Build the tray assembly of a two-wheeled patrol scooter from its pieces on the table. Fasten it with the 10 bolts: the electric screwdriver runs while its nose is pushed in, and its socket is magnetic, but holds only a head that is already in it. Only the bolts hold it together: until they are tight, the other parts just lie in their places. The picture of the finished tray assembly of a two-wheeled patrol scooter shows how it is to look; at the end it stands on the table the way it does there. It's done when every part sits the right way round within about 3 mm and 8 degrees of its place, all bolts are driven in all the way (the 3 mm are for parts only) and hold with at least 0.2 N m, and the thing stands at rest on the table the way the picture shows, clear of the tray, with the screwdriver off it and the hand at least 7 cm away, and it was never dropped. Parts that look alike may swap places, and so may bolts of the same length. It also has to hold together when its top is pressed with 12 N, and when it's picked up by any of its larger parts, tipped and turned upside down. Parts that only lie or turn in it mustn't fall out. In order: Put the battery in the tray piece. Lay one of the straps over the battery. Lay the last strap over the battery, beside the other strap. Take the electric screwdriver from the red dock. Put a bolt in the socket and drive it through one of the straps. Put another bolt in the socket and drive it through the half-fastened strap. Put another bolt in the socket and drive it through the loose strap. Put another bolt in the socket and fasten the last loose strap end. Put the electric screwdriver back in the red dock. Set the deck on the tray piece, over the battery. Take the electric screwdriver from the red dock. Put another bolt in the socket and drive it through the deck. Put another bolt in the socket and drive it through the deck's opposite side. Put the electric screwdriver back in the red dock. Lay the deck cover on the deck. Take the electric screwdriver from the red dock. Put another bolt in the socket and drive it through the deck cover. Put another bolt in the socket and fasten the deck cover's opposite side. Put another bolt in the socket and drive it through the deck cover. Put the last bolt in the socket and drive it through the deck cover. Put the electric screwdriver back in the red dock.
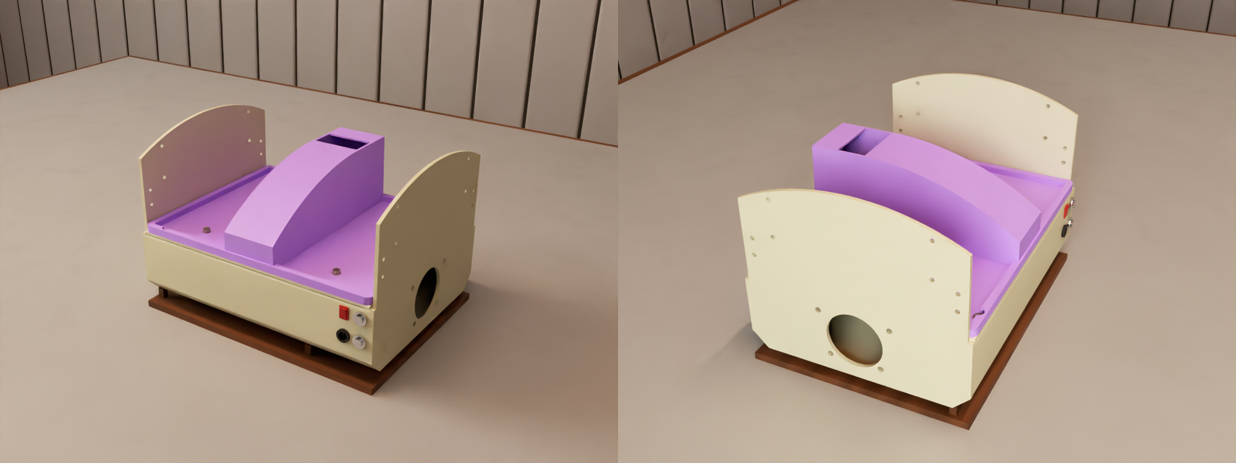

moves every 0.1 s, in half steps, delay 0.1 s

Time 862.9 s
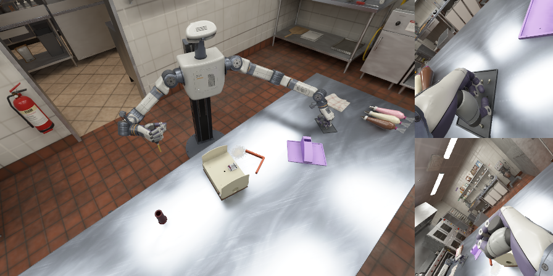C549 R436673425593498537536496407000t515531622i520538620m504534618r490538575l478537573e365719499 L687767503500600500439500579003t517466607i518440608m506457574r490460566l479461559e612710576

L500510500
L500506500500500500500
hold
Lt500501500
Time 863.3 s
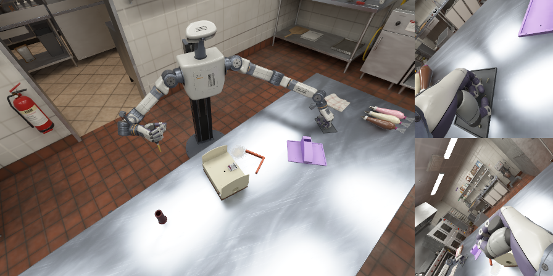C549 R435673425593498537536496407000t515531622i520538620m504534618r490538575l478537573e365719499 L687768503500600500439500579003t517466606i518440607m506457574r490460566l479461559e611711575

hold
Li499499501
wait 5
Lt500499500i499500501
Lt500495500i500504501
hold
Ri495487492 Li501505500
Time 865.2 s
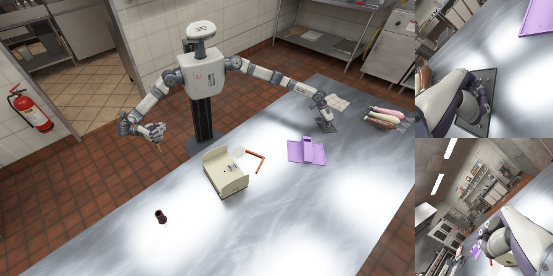C549 R435673425593498537536496407000t515531622i521539621m504534618r490538575l478537573e365719499 L687768503500600500439500579000t517462606i519448608m506457574r490460566l479461559e611711575

L499502502t500498500m500500498
L501496503
L501490503r500500499l500500499
L500482500
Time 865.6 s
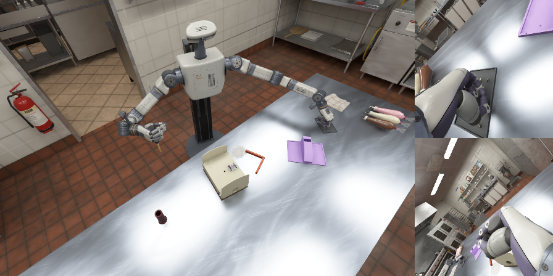C549 R435673425593498537536496407000t515531622i521539621m504534618r490538575l478537573e365719499 L687768503500600500439500579000t517461606i519448608m507456571r490460563l479460557e611711575

L500478500
L502476501
L502478501
L500484500
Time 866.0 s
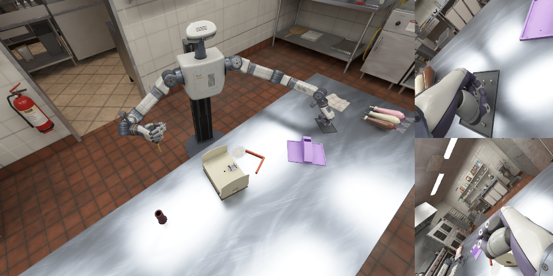C549 R435673425593498537536496407000t515531622i521539621m504534618r490538575l478537573e365719499 L687764503500600500439500579000t517461606i519448608m507457571r490460563l478460556e612709576

L500488500
L500492500
hold
hold
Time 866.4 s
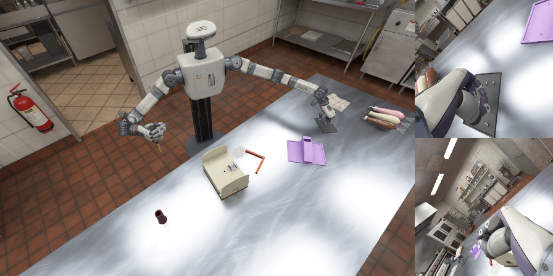C549 R435673425593498537536496407000t515531622i521538621m504534618r490538575l478537573e365719499 L687761503500600500439500579000t517461606i519448608m507457571r490460563l478460556e612708577

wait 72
R502496501 L498500499498502499500
R506490505500498500500 L488500497497506496500
R515480509503498499500 L476496495495512496500
R526464515503498499500 L459492494493522492500
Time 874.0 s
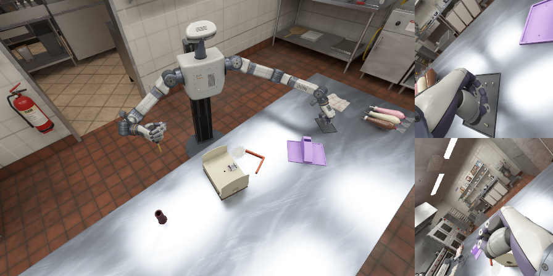C549 R436672426593498537537496407000t515531622i520538621m504534618r490538575l478537573e365719499 L686761503501600499440501580000t517461606i519448608m507457571r490460563l478460556e612708579

R536452521505496498500 L441490490488532488500
R548446529506494496500 L423490486484540486500e492488569
R562448533507492494500 L413490483481546484500
R571458538509492495500 L406490484480550482500
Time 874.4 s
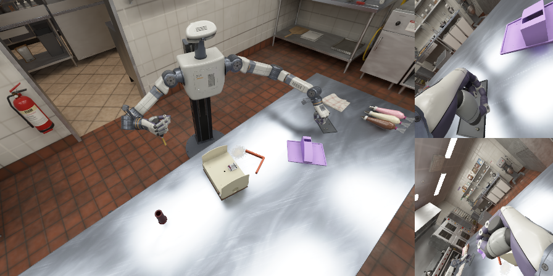C549 R444663430592494540540498408000t515531622i520538621m504534618r490538575l478537573e364716496 L674759500509599490460512591000t517461606i519448608m507456571r490460563l478460556e611707591

R575470542509492495500 L404490484480550482500
R581480549510492494500 L403486481480550482500
R584488551510492494500e509494485 L405486477480552482500
R591494547508492493500 L405492475480552482500
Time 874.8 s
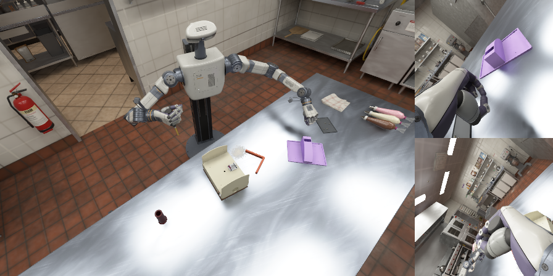C549 R460656439588486545546503411000t515531622i520538621m504534618r490538575l478537573e366713491 L653756495516595472498529596000t517461606i519448608m507456571r490460563l478460556e606711601

R594498544507492494500 L405494475480552482500
R596502545509492495500 L403494476480552482500
R592502548509494495500e524488463 L403490476480552482500
R591504551509494495500e525484461 L402490478480554482500
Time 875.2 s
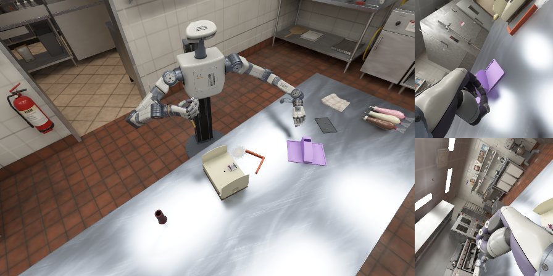C549 R480655450584479550552506415000t515531622i520538621m504534618r490538575l478537573e371713485 L633754490514587453539539584000t517461606i519448608m507457571r490460563l478460556e598722603

R589504551510494494500 L404490479480554482500
R592502548510492494500 L406490478479552484500
R594502549509492495500 L406490478480552482500
R591502551508492497500 L406492478480552482500e498518471
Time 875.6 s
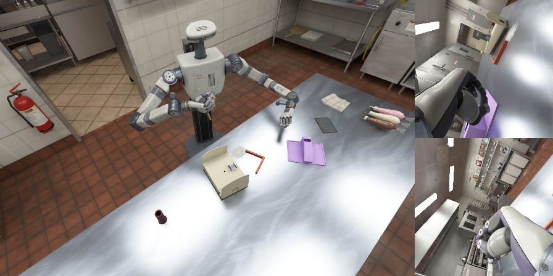C549 R500655461580470553557509418000t515531622i520538621m504534618r490538575l478537573e380710475 L611751484504577436572542555000t517461606i519448608m507457571r490460563l478460556e594730599

R586504552507492494500 L402490478480552482500
R582508547510494494500 L402492478480552482500
R577518543509494495500 L406492478480552482500
R571532542509494495500 L409490477480552482500
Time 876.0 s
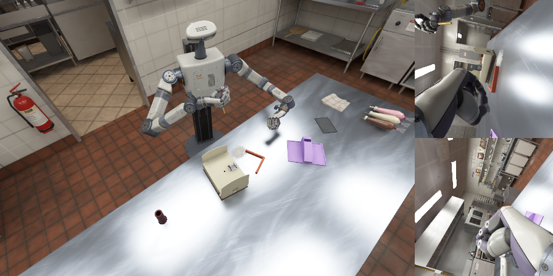C549 R519656472574463555563511423000t515531622i520538621m504534618r490538575l478537573e401719468 L590749479488567427592535517000t517461606i519448608m507457571r490460563l478460556e594734592

R564548539509492495500 L409486477481552480500
R555564533510492494500 L409486477483552481500
R550578526509492495500 L412486476482550483500
R544586523507492494500 L414488475482548483500
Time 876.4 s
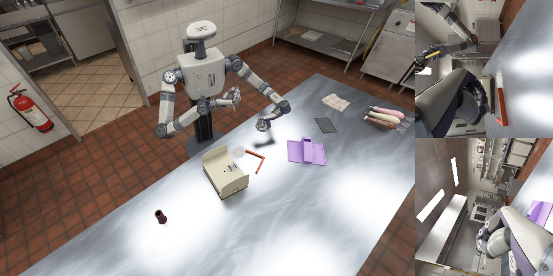C549 R533666480569455557568513428000t515531622i520538621m504534618r490538574l478537573e416733474 L569746474468559426595520475000t517461606i519448608m507457571r490460563l478460556e594736579

R536584521507494494500 L421492476482546483500
R527574517506496496500 L434494480486538487500
R522556515505496498500 L449494487490528489500e496494452
R515538509503496499500 L465494490493520492500
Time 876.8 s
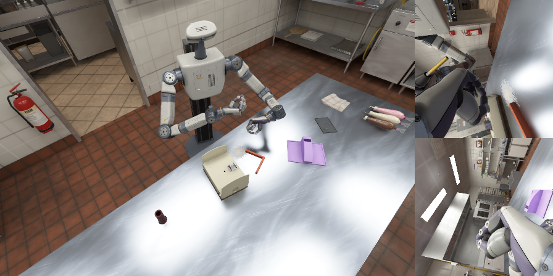C549 R541683485564449557572513432000t515531622i520538621m504534618r490538574l478537573e417737478 L551744470452555432583504444000t517461606i519448608m507457571r490460563l478460556e592737563

R507522503 L480496495495512496500
L490500498498506499500
hold
hold
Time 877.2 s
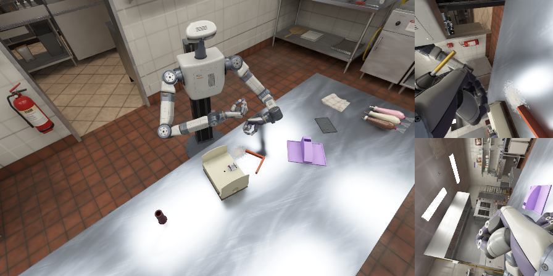C549 R543689486563447557573514433000t515531622i520538621m504534618r490538574l478537573e417734476 L546744468447554435576498435000t517461606i519448608m507457571r490460563l478460556e592736558

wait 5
R502500501
hold
hold
R499498502500500500500
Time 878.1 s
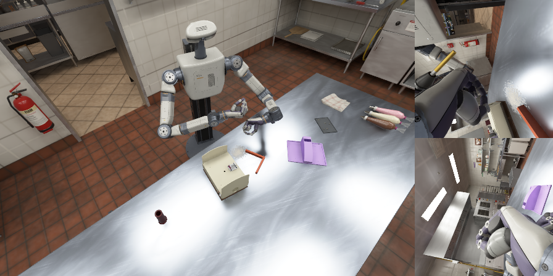C549 R543689486563447558573514433000t515531622i520538621m504534618r490538574l478537573e417734476 L546744468447554435576498435000t517461606i519448608m507457571r490460563l478460556e592736558

hold
hold
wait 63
R499498497498500504500
R500498496496500509500
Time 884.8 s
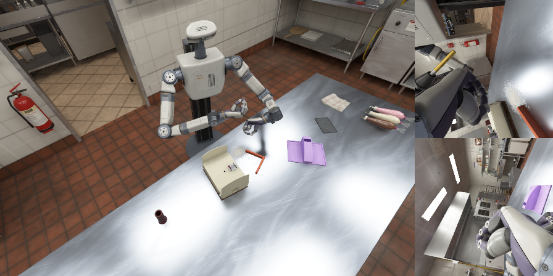C549 R543689486563447558573514433000t515531622i520538621m504534618r490538574l478537573e417735476 L546744468447554435576498435000t517461606i519448608m507457571r490460563l478460556e592736558

R499496493488500516500
R498494490482502525500
R499490484475504535500e490462469
R500492482471504544500
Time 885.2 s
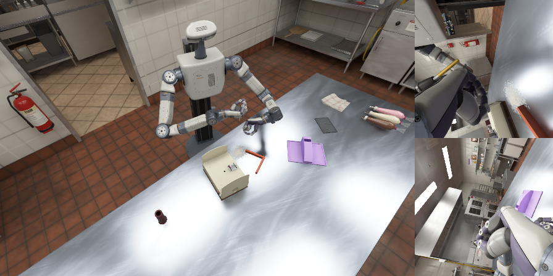C549 R543689484570463561570518431000t515531622i520538621m504534618r490538574l478537573e415732474 L546744468447554435576498435000t517461606i519448608m507457571r490460563l478460556e592736558

R500490480466504548500
R500492480463504551500
R502490481463504551500
R500490480465504552500
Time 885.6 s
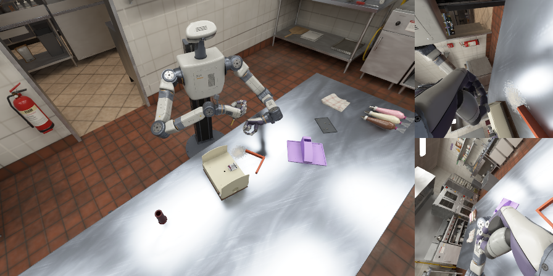C549 R543689480577506563561522424000t515531622i520538621m504534618r490538574l478537573e415716463 L546744468447554435576498436000t517461606i519448608m507457571r490460563l478460556e592736558

R500490480465504552500e529384456
R502490481462504553500
R505490485462504553500
R506490487462504553500
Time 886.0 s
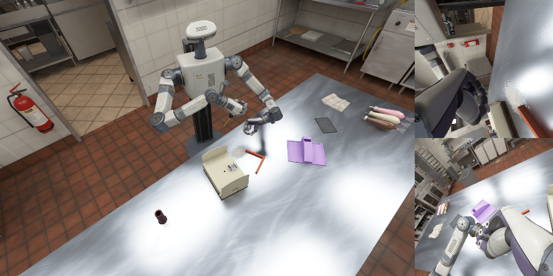C549 R543689475569550553549522416000t515531622i520538621m504534618r490538575l478537573e421693453 L546744468447554435576498435000t517461606i519448608m507457571r490460563l478460556e592736558

R507490486462504553500
R509490486464506554500e573392505
R510494487465506552500 Le502500501
R513494486463504551500
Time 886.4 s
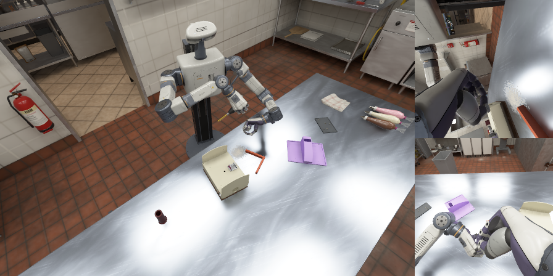C549 R544689472544583533539515409000t515531622i520538621m504534618r490538575l478537573e434670452 L546744468447554435576498435000t517461606i519448608m507457571r490460563l478460556e592737558

R509494485464506547500
R507498486469508538500
R505498485474512523500
R503500484480518506500
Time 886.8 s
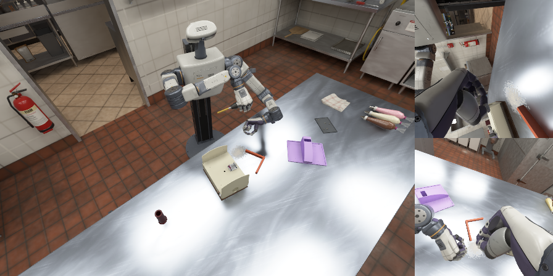C549 R545689467516598507530502405000t515531622i520538621m504534618r490538574l478537573e452652458 L546744468447554435576498435000t517461606i519448608m507457571r490460563l478460556e592736558

R499502484486522487500
R495500482493526468500
R492502483496528456500
R492502483497528450500
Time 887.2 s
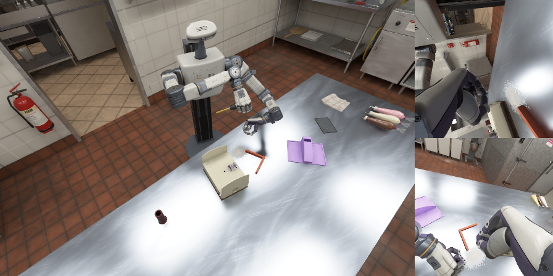C549 R545689463536593495510491401000t515531622i520538621m504534618r490538574l478537573e449655457 L546744468447554435576498435000t517461606i519448608m507457571r490460563l478460556e592736558

R492504483497528445500e468536483
R493506481497528445500
R494506484499528446500
R494508484499530446500e493550492 L500500500
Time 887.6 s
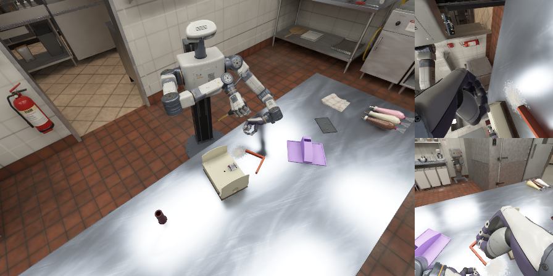C549 R545690459565574484488490401000t515531622i520538621m504534618r490538574l478537573e444661454 L546744468447554435576498436000t517461606i519448608m507457571r490460563l478460556e592736558

R497506483499530446500
R499504484499528446500e510576498
R501504485498528448500e517610506
R501508485499530446500e523632517
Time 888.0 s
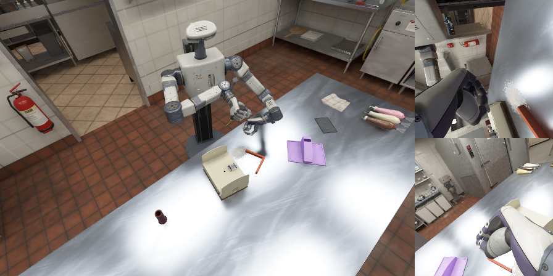C549 R545690454585542467465499406000t515531622i520538621m504534618r490538574l478537573e443675453 L546744468447554435576498435000t517461606i519448608m507457571r490460563l478460556e592737558

R502510486499530446500e528632531
R502514486498528448500e529632542
R504512486498526453500e530616549
R506514487497522459500e527608559
